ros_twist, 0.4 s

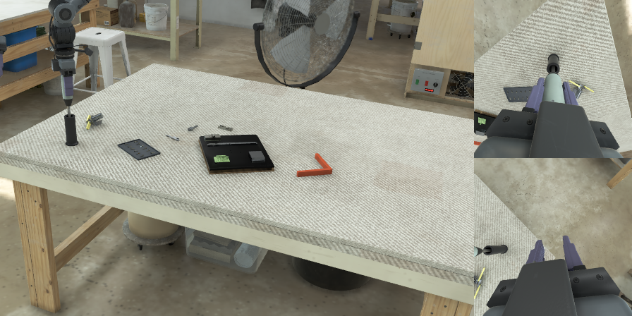R 472 -258 1064, 57 0 -82, 28 -94 19, 39. L 425 -23 971, 1 -1 -100, -99 -17 0, 35. Base. Camera 2355 -25 1663, -84 29 -45, 30 95 6

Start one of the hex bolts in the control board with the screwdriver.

right_twist: {linear: {x: 0.000, y: 0.000, z: 0.000}, angular: {x: 0.00, y: 0.00, z: 0.00}}
right_gripper: {position: 0.039}
left_twist: {linear: {x: -0.004, y: -0.007, z: 0.164}, angular: {x: 0.00, y: 0.00, z: 0.00}}
left_gripper: {position: 0.000}
cmd_vel: {linear: {x: 0.000, y: 0.000}, angular: {z: 0.000}}
